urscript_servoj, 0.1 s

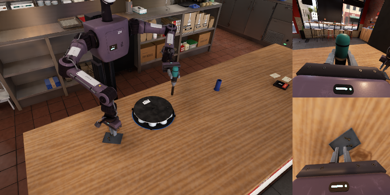R joints 88 50 -105 67 -74 5 10, 558 -388 63, 1 0 -100, -99 -14 -1, 13. L joints 80 51 -95 107 9 -19 -98, 655 38 317, 80 -59 -9, -59 -81 1, 36. Torso joints 695. Base. Camera 1197 -748 928, -55 54 -64, 70 71 0
servoj([1.5393, 0.8648, -1.8322, 1.1654, -1.2894, 0.0914, 0.1717]) # right
rq_move(224) # right
servoj([1.3991, 0.8933, -1.6660, 1.8623, 0.1516, -0.3355, -1.7082]) # left
rq_move(172) # left
set_torso([0.695])
set_base([0.000, 0.000, 0.0000])

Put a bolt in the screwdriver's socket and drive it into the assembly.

servoj([1.5180, 0.8723, -1.8015, 1.1641, -1.2985, 0.0740, 0.3183]) # right
servoj([1.3993, 0.8940, -1.6656, 1.8637, 0.1528, -0.3360, -1.7087]) # left
rq_move(253) # left
